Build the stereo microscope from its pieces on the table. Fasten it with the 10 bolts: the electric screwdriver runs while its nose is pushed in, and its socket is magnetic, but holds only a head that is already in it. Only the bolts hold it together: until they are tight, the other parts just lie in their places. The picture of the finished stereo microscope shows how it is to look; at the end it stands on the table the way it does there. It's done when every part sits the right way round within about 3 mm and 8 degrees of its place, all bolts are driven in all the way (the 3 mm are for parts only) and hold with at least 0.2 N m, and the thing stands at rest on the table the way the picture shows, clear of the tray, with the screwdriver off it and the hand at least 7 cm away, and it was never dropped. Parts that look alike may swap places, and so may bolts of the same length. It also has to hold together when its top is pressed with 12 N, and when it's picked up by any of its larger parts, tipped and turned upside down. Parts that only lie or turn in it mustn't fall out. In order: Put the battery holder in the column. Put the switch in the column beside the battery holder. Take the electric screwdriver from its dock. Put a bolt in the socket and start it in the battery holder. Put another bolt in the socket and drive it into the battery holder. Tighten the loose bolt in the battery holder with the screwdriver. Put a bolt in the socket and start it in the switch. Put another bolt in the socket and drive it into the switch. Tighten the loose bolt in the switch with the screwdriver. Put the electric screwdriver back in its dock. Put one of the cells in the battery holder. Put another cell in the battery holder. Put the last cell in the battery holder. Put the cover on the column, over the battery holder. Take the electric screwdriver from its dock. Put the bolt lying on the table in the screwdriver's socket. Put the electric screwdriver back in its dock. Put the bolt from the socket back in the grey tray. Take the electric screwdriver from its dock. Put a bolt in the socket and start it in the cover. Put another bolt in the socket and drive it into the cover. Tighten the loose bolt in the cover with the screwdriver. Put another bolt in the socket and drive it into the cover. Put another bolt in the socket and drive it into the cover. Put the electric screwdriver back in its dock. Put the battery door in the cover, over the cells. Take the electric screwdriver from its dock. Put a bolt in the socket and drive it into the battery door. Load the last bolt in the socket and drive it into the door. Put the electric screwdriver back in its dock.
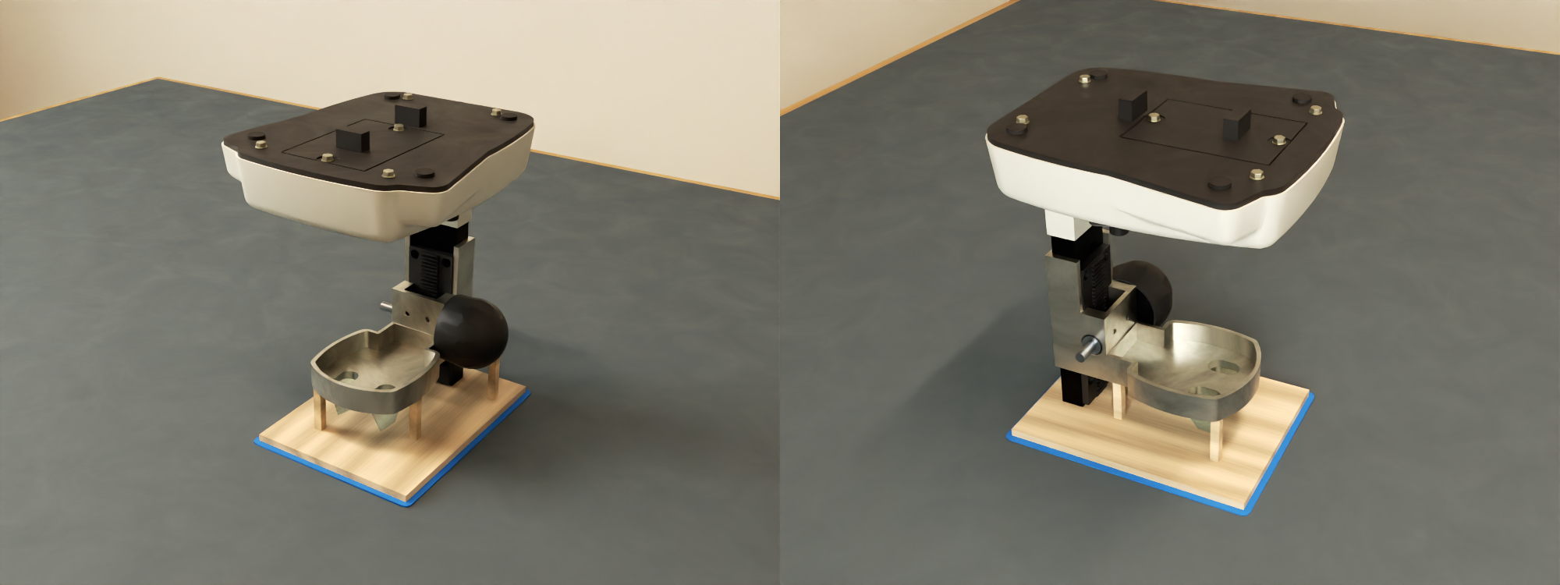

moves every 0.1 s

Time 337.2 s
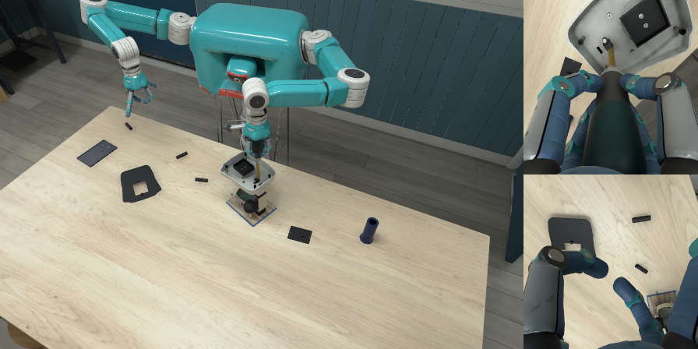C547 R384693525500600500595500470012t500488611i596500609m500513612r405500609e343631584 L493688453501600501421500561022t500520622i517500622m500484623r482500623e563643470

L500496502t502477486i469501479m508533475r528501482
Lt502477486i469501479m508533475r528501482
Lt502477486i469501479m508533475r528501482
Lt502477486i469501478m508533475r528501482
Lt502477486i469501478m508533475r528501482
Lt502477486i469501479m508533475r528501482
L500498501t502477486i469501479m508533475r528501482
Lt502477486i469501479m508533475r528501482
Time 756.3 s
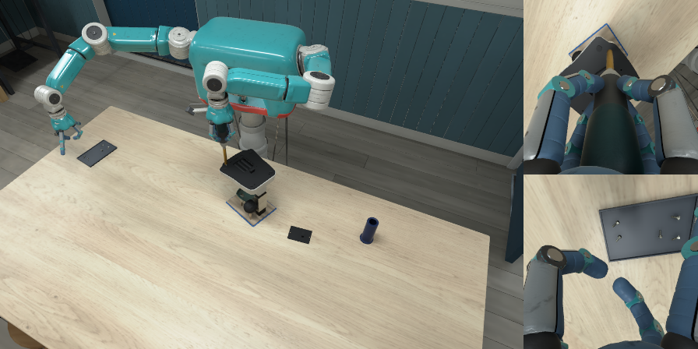C547 R299737525500600500600500502012t500487611i592500612m500512611r404500609e339656579 L465682464499600502421498561022t500517623i517500622m500481623r481500623e537643467

Lt499476485i472501481m494533477r534501476
Lt499476485i472501481m494533477r533501476
Lt499476485i472501481m494533477r533501477
Lt499476485i472501481m494533477r533501476
Lt499476485i472501481m494533477r534501476
Lt499476485i472501481m494533477r534501476
L500498500t499476485i472501481m494533477r533501476
L500499500t499476485i472501481m494533477r533501477
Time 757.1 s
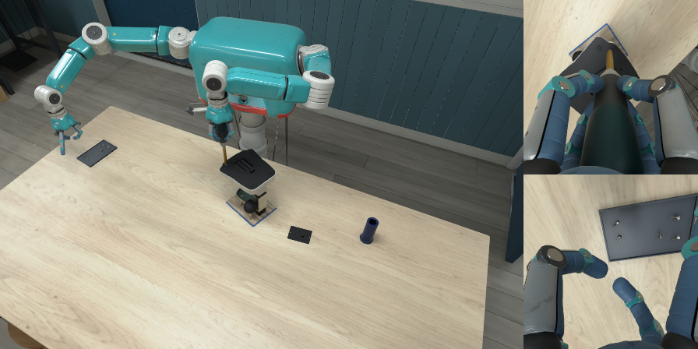C547 R299737525500600500600500502012t500487611i592500612m500512611r404500609e339656579 L465682464499600502421498561022t500517623i517500622m500481623r481500623e537643468

L500500501t499476485i472501481m494533477r533501476
L500500502t499476485i472501481m494533477r534501476
L500500502t499476485i472501481m494533477r534501476
L501498501t499476485i472501481m494533477r533501476
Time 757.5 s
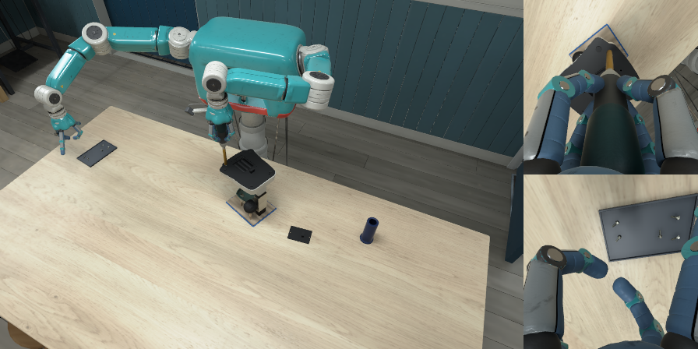C547 R299737525500600500600500502012t500487611i592500612m500512611r404500609e339656579 L465682464499600502421498561022t500517623i517500622m500481623r482500623e537643467

Lt499476485i472501481m494533477r533501477
Lt499476485i472501481m494533477r534501476
Lt499476485i472501481m494533477r534501476
Lt499476485i472501481m494533477r534501476
Lt499476485i472501481m494533477r533501476
Lt499476485i472501481m494533477r533501476
Lt499476485i472501481m494533477r533501476
L500497501t499476485i472501481m494533477r534501476
L500496501t499476485i472501481m494533477r534501476
Lt499476485i472501481m494533477r534501476
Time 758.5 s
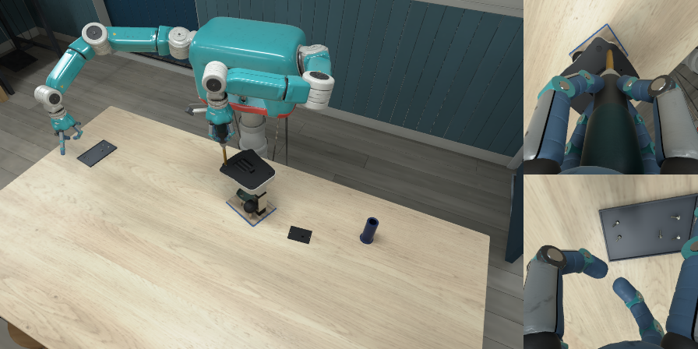C547 R299737525500600500600500502012t500487611i592500612m500512611r404500609e339656579 L465682464499600502421498561022t500517623i517500622m500481623r481500623e537643467

L500495502t499476485i472501481m494533477r533501476
Lt499476485i472501481m494533477r533501476
Lt499476485i472501481m494533477r534501476
Lt499476485i472501481m494533477r534501476
Lt499476485i472501481m494533477r534501476
Lt499476485i472501482m494533477r533501477
Lt499476485i472501482m494533477r533501477
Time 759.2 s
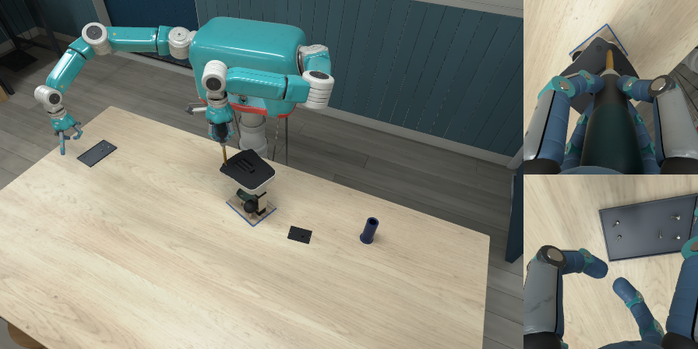C547 R299737525500600500600500502012t500487611i592500612m500512611r404500609e339656579 L465681464499600502421498561022t500517623i517500622m500481623r481500623e536643468

L501498501t499476485i472501481m494533477r534501476
L501499501t499476485i472501481m495533477r534501476
L501500500t499476485i472501481m495533477r534501476
L501500500t499476485i472501481m495533477r534501476
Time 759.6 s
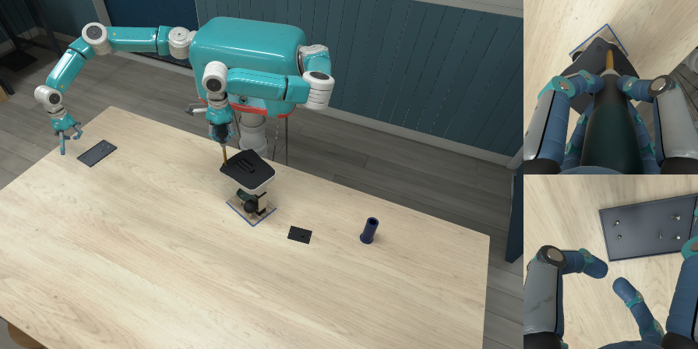C547 R299737525500600500600500502012t500487611i592500612m500512611r404500609e339656579 L465682464499600502421498561022t500517623i517500622m500481623r481500623e537643467

L500498501t499476485i472501481m495533477r533501477
Lt499476485i472501481m495533477r533501477
Lt499476485i472501481m495533477r534501476
L501498501t499476485i472501481m495533477r534501476
Lt499476485i472501481m495533477r533501476
Lt499476485i472501481m495533477r533501476
Lt499476485i472501481m495533477r534501476
Lt499476485i472501481m495533477r534501476
Lt499476485i472501481m495533477r534501476
Lt499476485i472501481m495533477r533501476
Lt499476485i472501481m495533477r533501476
Lt499476485i472501481m495533477r534501476
Lt499476485i472501481m495533477r534501476
Lt499476485i472501481m495533477r534501476
Lt499476485i472501481m495533477r533501476
Lt499476485i472501481m495533477r533501476
Lt499476485i472501481m495533477r534501476
Lt499476485i472501481m495533477r534501476
Lt499476485i472501481m495533477r534501476
Lt499476485i472501481m495533477r533501476
Lt499476485i472501481m495533477r533501476
Lt499476485i472501481m495533477r534501476
Lt499476485i472501481m495533477r534501476
Lt499476485i472501481m495533477r534501476
Lt499476484i472501481m495533476r533501476
Lt499476484i472501481m495533476r533501476
Lt499476485i472501481m495533477r534501476
Lt499476485i472501481m495533477r534501476
Lt499476485i472501481m495533477r533501476
Lt499476485i472501481m495533477r533501477
Lt499476485i472501481m495533477r533501476
Lt499476485i472501481m495533477r534501476
Lt499476485i472501481m495533477r534501476
Lt499476485i472501481m495533477r533501476
Lt499476485i472501481m495533477r533501477
Lt499476485i472501481m495533477r533501476
Lt499476485i472501481m495533477r534501476
Lt499476485i472501481m495533477r534501476
Lt499476485i472501481m495533477r533501476
Lt499476485i472501481m495533477r533501477
Lt499476485i472501481m495533477r533501476
Lt499476485i472501481m495533477r534501476
Lt499476485i472501481m495533477r534501476
Lt499476485i471501481m495533477r533501476
Lt499476485i471501481m495533477r533501477
Lt499476485i471501481m495533477r533501477
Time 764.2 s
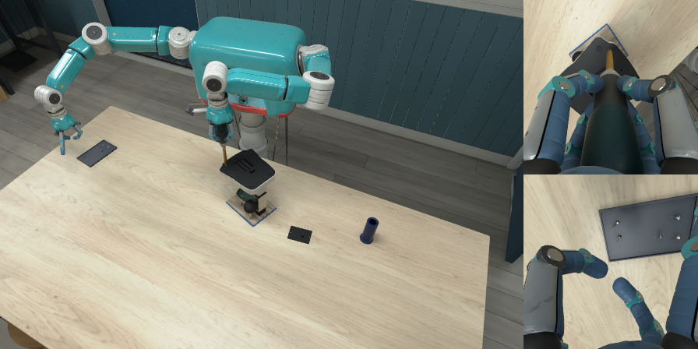C547 R299737525500600500600500502012t500487611i592500612m500512611r404500609e339656579 L465682464499600502421498561022t500517623i517500622m500481623r481500623e537643467

Lt499476485i472501481m495533477r534501476
Lt499476485i472501481m495533477r534501476
Lt499476485i471501481m495533477r533501476
Lt499476485i471501481m495533477r533501477
Lt499476485i471501481m495533477r533501477
Lt499476485i471501481m495533477r534501476
Lt499476485i471501481m495533477r534501476
Lt499476485i471501481m495533477r533501477
Lt499476485i471501481m495533477r533501477
Lt499476485i471501481m495533477r533501477
Lt499476485i471501481m495533477r534501476
Lt499476485i471501481m495533477r534501476
Lt499476485i471501481m495533477r533501477
Lt499476485i471501481m495533477r533501477
Lt499476485i471501481m495533477r533501477
Lt499476485i471501481m495533477r534501476
Lt499476485i471501481m495533477r534501476
Lt499476485i471501481m495533477r533501477
Lt499476485i471501481m495533477r533501477
Lt499476485i471501481m495533477r533501477
Lt499476485i471501481m495533477r534501476
Lt499476485i471501481m495533477r534501476
Lt499476485i471501481m495533477r533501477
Lt499476485i471501481m495533477r533501477
L501497501t499476485i471501481m495533477r533501477
L501496501t499476485i471501481m495533477r534501476
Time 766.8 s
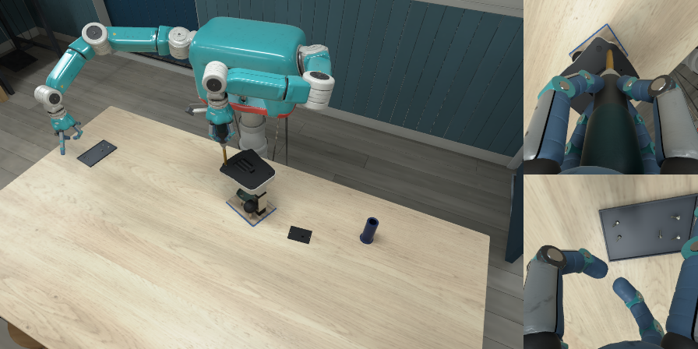C547 R299737525500600500600500502012t500487611i592500612m500512611r404500609e339656579 L465682464499600502421498561022t500517623i517500622m500481623r481500623e537643467

L501495501t499476485i471501481m495533477r534501476
L501495501t499476485i471501481m495533477r534501476
Lt499476485i471501481m495533477r533501477
L501496501t499476485i471501481m495533477r533501477
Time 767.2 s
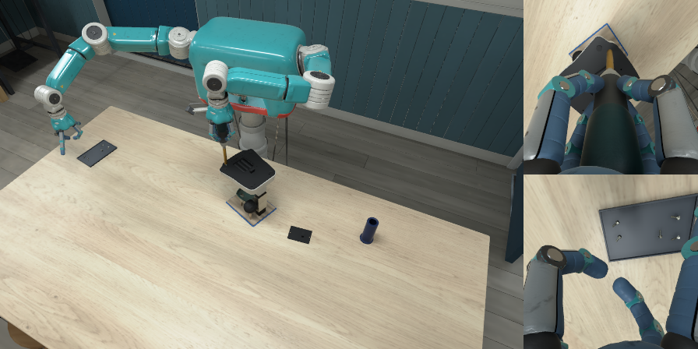C547 R299737525500600500600500502012t500487611i592500612m500512611r404500609e339656579 L465681464499600502421498561022t500517623i517500622m500481623r482500623e537643467

Lt499476485i471501481m495533477r534501476
Lt499476485i471501481m495533477r534501476
Lt499476485i471501481m495533477r534501476
Lt499476485i471501481m495533477r533501477
L500498501t499476485i471501481m495533477r533501477
Lt499476485i471501481m495533477r534501476
Lt499476485i471501481m495533477r534501476
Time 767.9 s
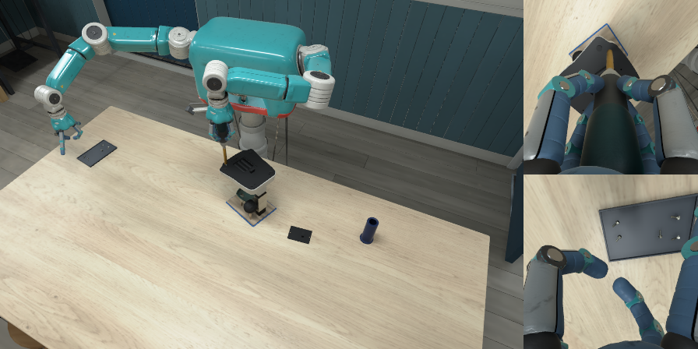C547 R299737525500600500600500502012t500487611i592500612m500512611r404500609e339656579 L465681464499600502421498561022t500517623i517500622m500481623r481500623e537643468

Lt499476485i471501481m495533477r533501477
L500499501t499476485i471501481m495533477r533501477
L500500501t499476485i471501481m495533477r534501477
L501500501t499476485i471501481m495533477r534501476
L501500501t499476485i471501481m495533477r534501477
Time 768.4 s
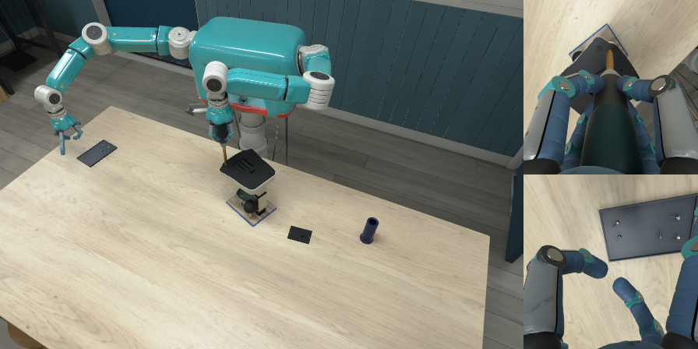C547 R299737525500600500600500502012t500487611i592500612m500512611r404500609e339656579 L465682464499600502421498561022t500517623i517500622m500481623r482500623e537643467

L500498501t499476485i471501481m495533477r533501477
Lt499476485i471501481m495533477r533501477
Lt499476485i471501481m495533477r533501477
Lt499476485i471501481m495533477r533501477
Lt499476485i471501481m495533477r533501477
Lt499476485i471501481m495533477r534501476
Lt499476485i471501481m495533477r534501477
Lt499476485i471501481m495533477r533501477
Lt499476485i471501481m495533477r533501477
Lt499476485i471501481m495533477r533501477
Lt499476485i471501481m495533477r534501477
Lt499476485i471501481m495533477r533501477
Lt499476485i471501481m495533477r533501477
Lt499476485i471501481m495533477r533501477
Lt499476485i471501481m495533477r533501477
Lt499476485i471501481m495534477r534501477
Lt499476485i471501481m495534477r534501477
Lt499476485i471501481m495534477r533501477
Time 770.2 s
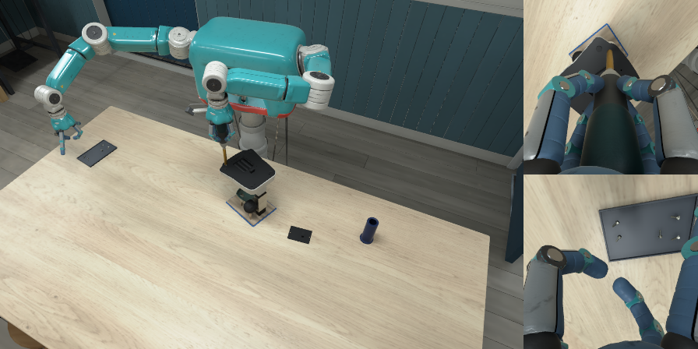C547 R299737525500600500600500502012t500487611i592500612m500512611r404500609e339656579 L465682464499600502421498561022t500517623i517500622m500481623r481500623e537643467

Lt499476485i471501481m495533477r533501477
Lt499476485i471501481m495534477r533501477
Lt499476485i471501481m495534477r534501477
Lt499476485i471501481m495534477r534501477
Lt499476485i471501481m495534477r533501477
Lt499476485i471501481m495534477r533501477
Lt499476485i471501481m495534477r533501477
Lt499476485i471501480m495534476r534501476
Lt499476485i471501480m495534476r534501476
Lt499476485i471501481m495534477r533501477
Lt499476485i471501481m495534477r533501477
Lt499476485i471501481m495534477r533501477
Lt499476485i471501480m495534476r534501476
Lt499476485i471501480m495534476r534501476
Lt499476485i471501481m495534477r533501477
Lt499476485i471501481m495534477r533501477
Lt499476485i471501481m495534477r533501477
L501497500t499476485i471501480m495534476r534501476
L501496500t499476485i471501480m495534476r534501476
Lt499476485i471501481m495534477r533501477
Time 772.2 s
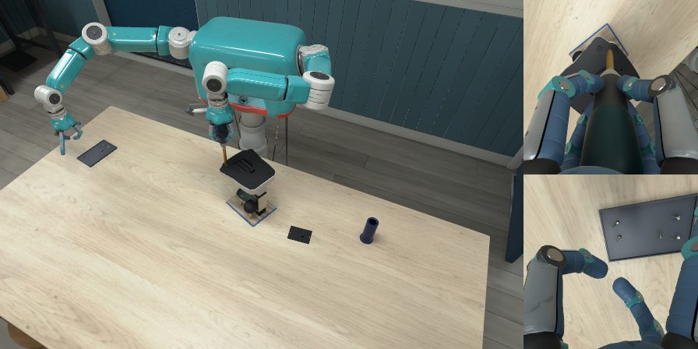C547 R299737525500600500600500502012t500487611i592500612m500512611r404500609e339656579 L465682464499600502421498561022t500517623i517500622m500481623r482500623e537643467

L502496501t499476485i471501481m495534477r533501477
Lt499476485i471501480m495534476r534501476
L501497500t499476485i471501481m495534477r534501476
Lt499476485i471501480m495534476r534501476
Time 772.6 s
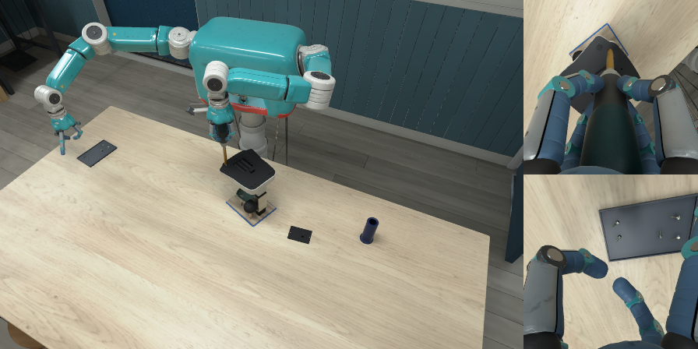C547 R299737525500600500600500502012t500487611i592500612m500512611r404500609e339656579 L465682464498600502421498561022t500517623i517500622m500481623r482500623e537643467

Lt499476485i471501481m495534476r533501477
Lt499476485i471501480m495534476r533501476
Lt499476485i471501480m495534476r534501476
Lt499476485i471501480m495534476r534501476
Lt499476485i471501480m495534476r533501476
Lt499476485i471501480m495534476r533501476
Lt499476485i471501480m495534476r533501476
L501498502t499476485i471501480m495534476r534501476
L501499502t499476485i471501480m495534476r534501476
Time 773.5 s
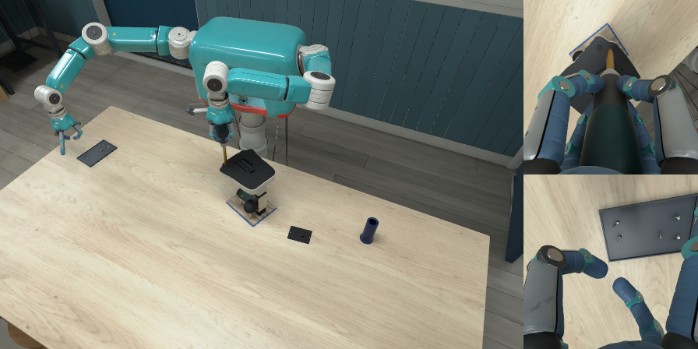C547 R299737525500600500600500502012t500487611i592500612m500512611r404500609e339656579 L465682464498600502421498561022t500517623i517500622m500481623r482500623e537643467

L501499501t499476485i471501480m495534476r534501476
L501499500t499476485i471501480m495534476r533501476
L500500500t499476485i471501480m495534476r533501476
L500498501t499476485i471501481m495534476r533501477
Lt499476485i471501480m495534476r533501477
L501498501t499476485i471501480m495534476r533501476
Lt499476485i471501480m495534476r533501476
Lt499476485i471501480m495534476r534501476
Lt499476485i471501480m495534476r534501476
Lt499476485i471501480m495534476r533501476
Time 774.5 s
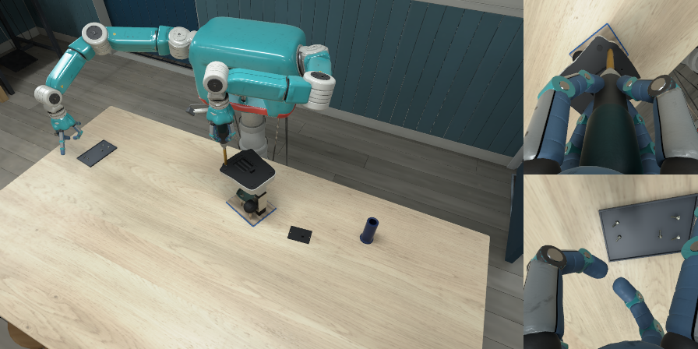C547 R299737525500600500600500502012t500487611i592500612m500512611r404500609e339656579 L465682464498600502421498561022t500517623i517500622m500481623r482500623e537643467

Lt499476485i471501481m495534476r533501477
Lt499476485i471501480m495534476r533501476
Lt499476485i471501480m495534476r534501476
Lt499476485i471501480m495534476r534501476
Lt499476485i471501480m495534476r533501476
Lt499476485i471501481m495534476r533501477
Lt499476485i471501480m495534476r533501476
Lt499476485i471501480m495534476r534501476
Lt499476485i471501480m495534476r534501476
Lt499476485i471501480m495534476r533501476
Lt499476485i471501481m495534476r533501477
Lt499476485i471501480m495534476r533501476
Lt499476485i471501480m495534476r534501476
Lt499476485i471501480m495534476r534501476
Lt499476485i471501480m495534476r533501476
Lt499476485i471501480m495534476r533501477
Lt499476485i471501480m495534476r533501476
Lt499476485i471501480m495534476r533501476
Lt499476485i471501480m495534476r533501476
Lt499476485i471501480m495534476r533501476
Lt499476485i471501480m495534476r533501476
Lt499476485i471501480m495534476r533501476
Lt499476485i471501480m495534476r533501476
Lt499476485i471501480m495534476r533501476
Lt499476485i471501480m495534476r533501476
Lt499476485i471501480m495534476r533501476
Lt499476485i471501480m495534476r533501476
Lt499476485i471501480m495534476r533501476
Lt499476485i471501480m495534476r533501476
L501497501t499476485i471501480m495534476r533501476
L501496501t499476485i471501480m495534476r533501476
Lt499476485i471501480m495534476r533501476
L501496500t499476485i471501480m495534476r534501476
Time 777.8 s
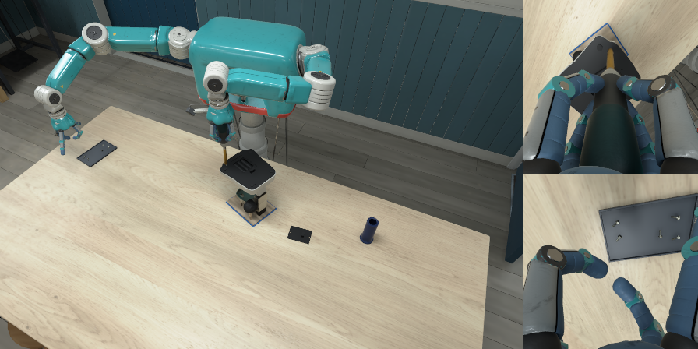C547 R299737525500600500600500502012t500487611i592500612m500512611r404500609e339656579 L465682464499600502421498561022t500517623i517500622m500481623r482500623e537643467

Lt499476485i471501480m495534476r533501476
Lt499476485i471501480m495534476r533501477
Lt499476485i471501480m495534476r533501477
Lt499476485i471501480m495534476r534501476
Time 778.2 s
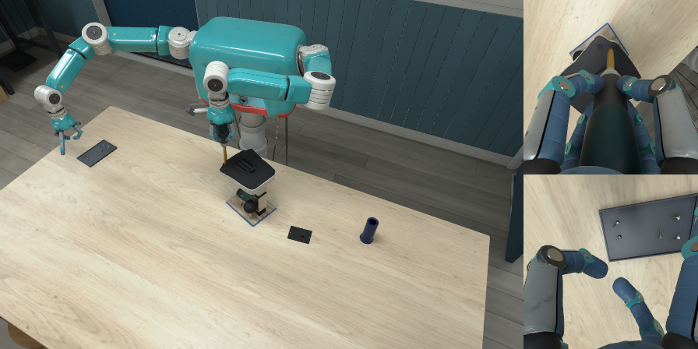C547 R299737525500600500600500502012t500487611i592500612m500512611r404500609e339656579 L465682463498600502421498561022t500517623i517500622m500481623r482500623e538643467

Lt499476485i471501480m495534476r534501476
Lt499476485i471501480m495534475r533501476
Lt499476485i471501480m495534476r533501477
Lt499476485i471501480m495534476r533501477
Lt499476485i471501480m495534476r534501476
Lt499476485i471501480m495534476r534501476
Lt499476485i471501480m495534475r533501476
Lt499476485i471501480m495534476r533501477
Lt499476485i471501480m495534475r533501476
Lt499476485i471501480m495534475r534501476
L501497501t499476485i471501480m495534475r534501476
Lt499476485i471501480m495534475r533501476
Lt499476485i471501480m495534476r533501477
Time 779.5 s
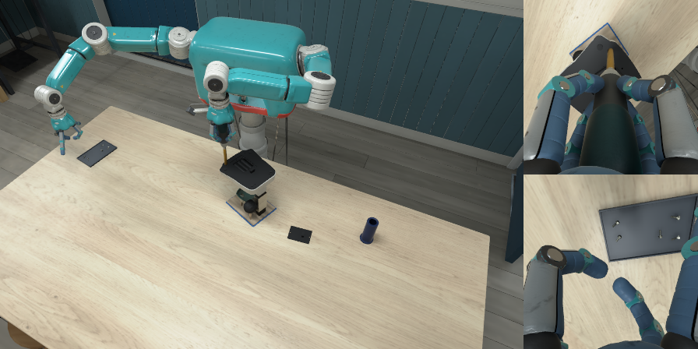C547 R299737525500600500600500502012t500487611i592500612m500512611r404500609e339656579 L466682463498600502421498561022t500517623i517500622m500481623r482500623e538643467

Lt499476485i471501480m495534475r533501476
Lt499476485i471501480m495534475r534501476
Lt499476485i471501480m496534475r534501476
Lt499476485i471501480m496534475r533501476
Lt499476485i471501480m496534475r533501476
Lt499476485i471501480m496534475r533501476
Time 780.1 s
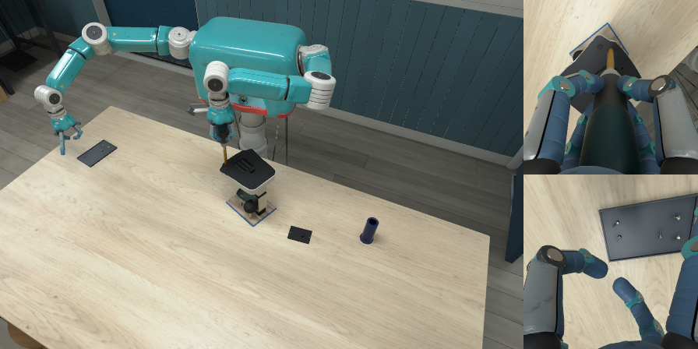C547 R299737525500600500600500502012t500487611i592500612m500512611r404500609e339656579 L466682463498600502421498561022t500517623i517500622m500481623r482500623e538643467

Lt499476485i471501480m496534475r533501476
Lt499476485i471501480m496534475r533501476
Lt499476485i471501480m496534475r533501476
Lt499476485i471501480m496534475r533501476
Lt499476485i471501480m496534475r533501476
Lt499476485i471501480m496534475r533501476
L501497502t499476485i471501480m496534475r533501476
Lt499476485i471501480m496534475r533501476
Lt499476485i471501480m496534475r533501476
L501497501t499476485i471501480m496534475r533501476
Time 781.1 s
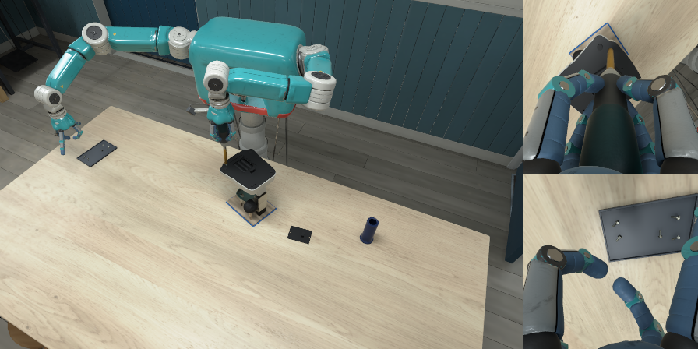C547 R299737525500600500600500502012t500487611i592500612m500512611r404500609e339656579 L466682464498600502421498561022t500517623i517500622m500481623r482500623e538643467

Lt499476485i471501480m496534475r533501476
Lt499476485i471501480m496534475r533501476
Lt499476485i471501480m496534475r533501476
Lt499476485i471501480m496534475r533501476
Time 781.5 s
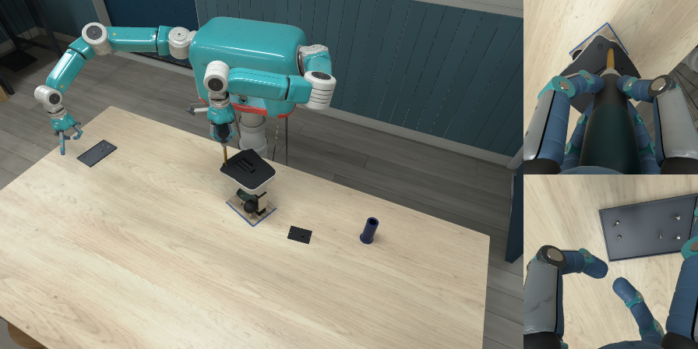C547 R299737525500600500600500502012t500487611i592500612m500512611r404500609e339656579 L466682464498600502421498561022t500517623i517500622m500481623r482500623e538643467

Lt499476485i471501480m496534475r533501476
Lt499476485i471501480m496534475r533501476
Lt499476485i471501480m496534475r533501476
Lt499476485i471501480m496534475r533501476
Lt499476485i471501480m496534475r533501476
Lt499476485i471501480m496534475r533501476
L501497500t499476485i471501480m496534475r533501476
L502497500t499476485i471501480m496534475r533501476
Lt499476485i471501480m496534475r533501476
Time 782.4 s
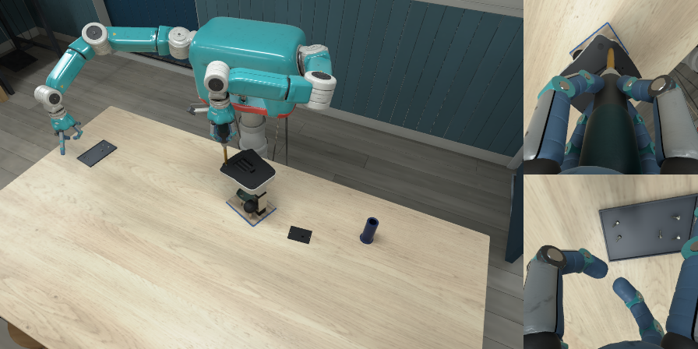C547 R299737525500600500600500502012t500487611i592500612m500512611r404500609e339656579 L466681463498600502421498561022t500517623i517500622m500481623r482500623e538643467

Lt499476485i471501480m496534475r533501476
Lt499476485i471501480m496534475r533501476
Lt499476485i471501480m496534475r533501476
Lt499476485i471501480m496534475r533501476
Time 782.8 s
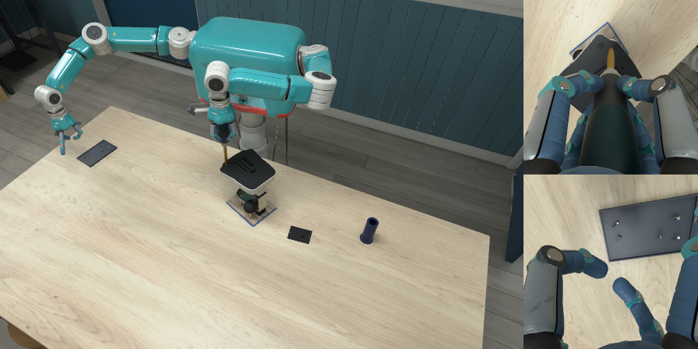C547 R299737525500600500600500502012t500487611i592500612m500512611r404500609e339656579 L466681463498600502421498561022t500517623i517500622m500481623r482500623e538643467

Lt499476485i471501480m496534475r533501476
Lt499476485i471501480m496534475r533501476
Lt499476485i471501480m496534475r533501476
Lt499476485i471501480m496534475r533501476
Lt499476485i471501480m496534475r533501477
Lt499476485i471501480m496534475r533501477
Lt499476485i471501480m496534475r533501477
Lt499476485i471501480m496534475r533501477
Lt499476485i471501480m496534475r533501477
Lt499476485i471501480m496534475r533501477
Lt499476485i471501480m496534475r533501477
Lt499476485i471501480m496534475r533501477
Lt499476485i471501480m496534475r533501477
Lt499476485i471501480m496534475r533501477
Lt499476485i471501480m496534475r533501477
Lt499476485i471501480m496534475r533501477
Lt499476485i471501480m496534475r533501477
Lt499476485i471501480m496534475r533501477
Lt499476485i471501480m496534475r533501477
Lt499476485i470501480m496534475r533501477
Lt499476485i470501480m496534475r533501477
Lt499476485i470501480m496534475r533501477
Lt499476485i471501480m496534475r533501477
Lt499476485i471501480m496534475r533501477
Lt499476485i470501480m496534475r533501477
Lt499476485i470501480m496534475r533501477
Lt499476485i470501480m496534475r533501477
Lt499476485i470501480m496534475r533501477
Lt499476485i470501480m496534475r533501477
Lt499476485i470501480m496534475r533501477
Lt499476485i470501480m496534475r533501477
Lt499476485i470501480m496534475r533501477
Lt499476485i470501480m496534475r533501477
Lt499476485i470501480m496534475r533501477
Lt499476485i470501480m496534475r533501477
Lt499477485i470501480m496534475r533501477
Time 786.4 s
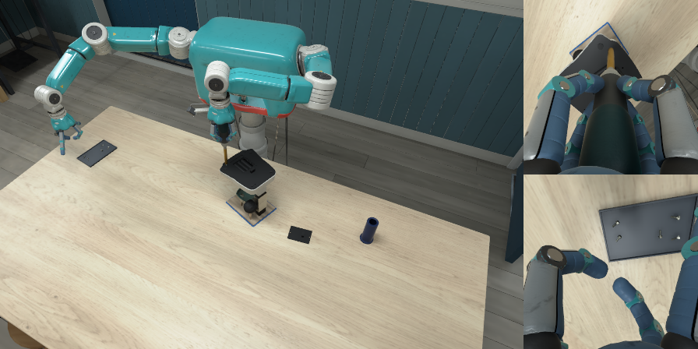C547 R299737525500600500600500502012t500487611i592500612m500512611r404500609e339656579 L466681463498600502421498561022t500517623i517500622m500481623r482500623e538643467

Lt499477485i470501480m496534475r533501477
Lt499476485i470501480m496534475r533501477
Lt499476485i470501480m496534475r533501477
Lt499476486i470501480m496534475r533501477
Lt499477486i470501480m496534475r533501477
Lt499477485i470501480m496534475r533501477
Lt499476485i470501480m496534475r533501477
Lt499476485i470501480m496534475r533501477
Lt499476485i470501480m496534475r533501477
Lt499476485i470501480m496534475r533501477
Lt499476486i470501480m496534475r533501477
Lt499476486i470501480m496534475r533501477
Lt499476485i470501480m496534475r533501477
Lt499476485i470501480m496534475r533501477
Lt499476485i470501480m496534475r533501477
Lt499476485i470501480m496534475r533501477
Lt499476485i470501480m496534475r533501477
Lt499476485i470501480m496534475r533501477
Lt499476485i470501480m496534475r533501477
Lt499476485i470501480m496534475r533501477
Lt499476485i470501480m496534475r533501477
Lt499476485i470501480m496534475r533501477
Lt499476485i470501480m496534475r533501477
Lt499476485i470501480m496534475r533501477
Lt499476485i470501480m496534475r533501477
Lt499476485i470501480m496534475r533501477
Lt499476485i470501480m496534475r533501477
Lt499476485i470501480m496534475r533501477
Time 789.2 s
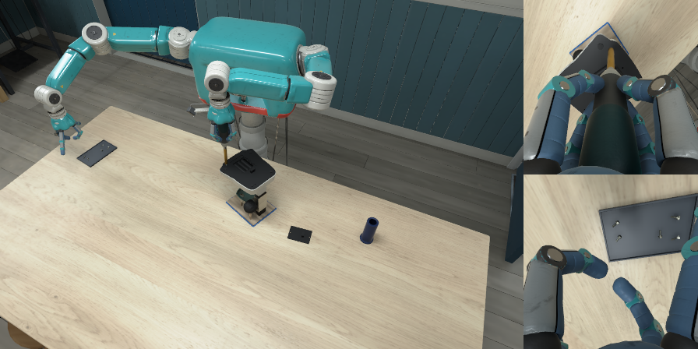C547 R299737525500600500600500502012t500487611i592500612m500512611r404500609e339656579 L466681463498600502421498561022t500517623i517500622m500481623r482500623e538643467

Lt499476485i470501480m496534475r533501477
Lt499476485i470501480m496534475r533501477
Lt499476485i470501480m496534475r533501477
Lt499476485i470501480m496534475r533501477
Lt499476485i470501480m496534475r533501477
Lt499476485i470501480m496534475r533501477
Lt499476485i470501480m496534475r533501477
Lt499476485i470501480m496534475r533501477
Lt499476485i470501480m496534475r533501477
Lt499476485i470501480m496534475r533501477
Lt499476485i470501480m496534475r533501477
Lt499476485i470501480m496534475r533501477
Lt499476485i470501480m496534475r533501477
Lt499476485i470501480m496534475r533501477
Lt499476485i470501480m496534475r533501477
Lt499476485i470501480m496534475r533501477
Lt499476485i470501480m496534475r533501477
Lt499476485i470501480m496534475r533501477
Lt499476485i470501480m496534475r533501477
Lt499476485i470501480m496534475r533501477
Lt499476485i470501480m496534475r533501477
Lt499476485i470501480m496534475r533501477
Lt499476485i470501480m496534475r533501477
Lt499476485i470501480m496534475r533501477
Lt499476485i470501480m496534475r533501477
Lt499476485i470501480m496534475r533501477
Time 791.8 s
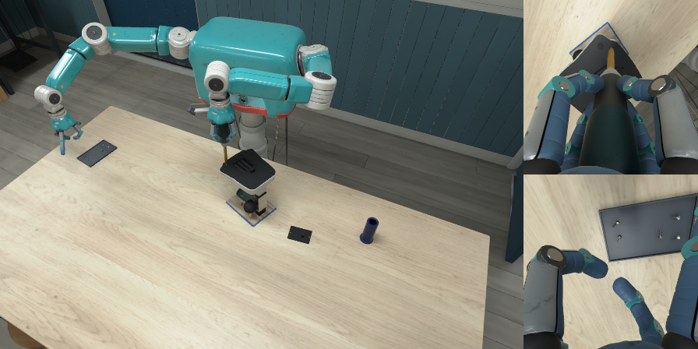C547 R299737525500600500600500502012t500487611i592500612m500512611r404500609e339656579 L466681463498600502421498561022t500517623i517500622m500481623r482500623e538643467

Lt499476485i470501480m496534475r533501477
Lt499476485i470501480m496534475r533501477
Lt499476486i470501480m496534475r533501478
Lt499476485i470501480m496534475r533501477
Lt499476485i470501480m496534475r533501477
Lt499476485i470501480m496534475r533501477
Lt499476486i470501480m496534475r533501478
Lt499476486i470501480m496534475r533501478
Lt499476485i470501480m496534475r533501477
Lt499476485i470501480m496534475r533501477
Lt499476485i470501480m496534475r533501477
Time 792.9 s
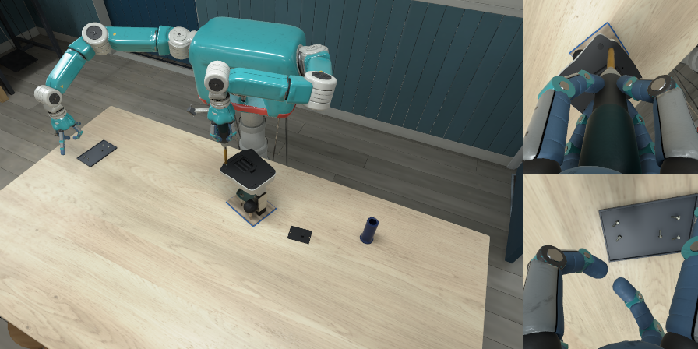C547 R299737525500600500600500502012t500487611i592500612m500512611r404500609e339656579 L466681463498600502421498561022t500517623i517500622m500481623r481500623e538643467

Lt499476485i470501480m496534475r533501477
Lt499476485i470501480m496534475r533501477
Lt499476485i470501480m496534475r533501477
Lt499476485i470501480m496534475r533501477
Lt499476485i470501480m496534475r533501477
Lt499476485i470501480m496534475r533501477
Lt499476485i470501480m496534475r533501477
Lt499476486i470501480m496534475r533501478
L500497501t499476486i470501480m496534475r533501478
Lt499476485i470501480m496534475r533501477
L499497502t499476485i470501480m496534475r533501477
Lt499476485i470501480m496534475r533501477
